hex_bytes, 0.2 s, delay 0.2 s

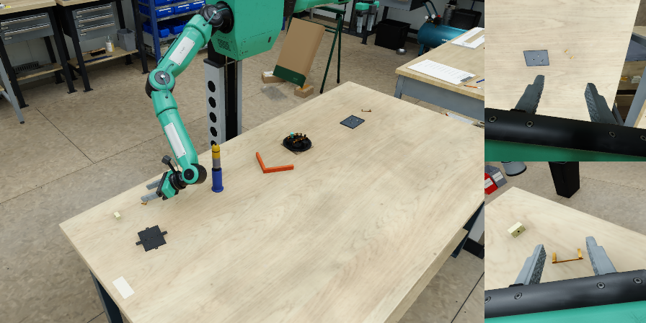R -349 919 1068, -88 47 7, 8 0 100, 58. L 594 547 1852, 4 100 -8, 85 0 52, 58. Base. Camera 960, 0 59 81, 100 0 0

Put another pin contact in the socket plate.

7C87F98108008008007A2800800800800800800799800800800
